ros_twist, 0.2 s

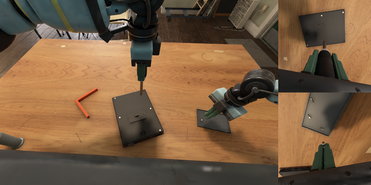R 415 -283 90, -4 23 -97, -90 -44 -6, 2. L 454 11 290, 0 0 -100, 100 0 0, 31. Base. Head 3 54. Camera 181 4 557, 59 3 -81, 5 -100 0

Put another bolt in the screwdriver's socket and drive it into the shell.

right_twist: {linear: {x: 0.019, y: 0.047, z: 0.013}, angular: {x: 0.54, y: -0.22, z: 1.04}}
right_gripper: {position: 0.004}
left_twist: {linear: {x: 0.000, y: 0.000, z: 0.000}, angular: {x: 0.00, y: 0.00, z: 0.00}}
left_gripper: {position: 0.001}
cmd_vel: {linear: {x: 0.000, y: 0.000}, angular: {z: 0.00}}
head: {pan: 0.00, tilt: 0.00}
